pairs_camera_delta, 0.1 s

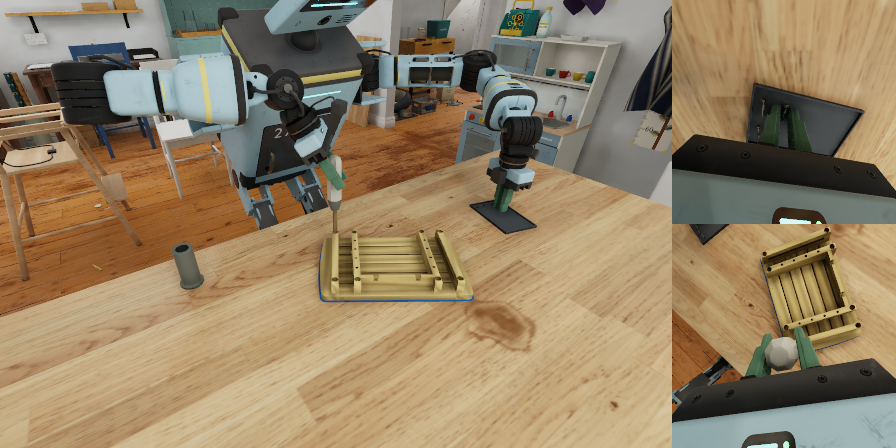R 7 -95 745, 52 74 43, -9 54 -84, 30. L 451 -51 965, 1 84 55, 33 51 -79, 12. Base. Camera 506, -1 -84 -55

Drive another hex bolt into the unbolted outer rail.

R: position x=+0 y=+4 z=+3 rotation rx=+0.2 ry=+0.0 rz=+0.1 grip=-30 | L: position x=+0 y=+1 z=+0 rotation rx=+0.0 ry=+0.0 rz=+0.0 grip=+1
